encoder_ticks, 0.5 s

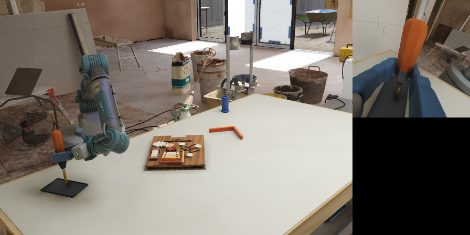R joints 23 51 76 -48 109 -39, 431 -355 136, -86 -40 -31, -42 91 0, 33. Torso joints 16. Base. Camera 1688 -878 713, -71 62 -34, 67 74 -5
2305,2625,2912,1503,3291,1607,33,16,0,0,2048

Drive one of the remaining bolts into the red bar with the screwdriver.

2280,2621,2924,1488,3275,1600,20,16,0,0,2048
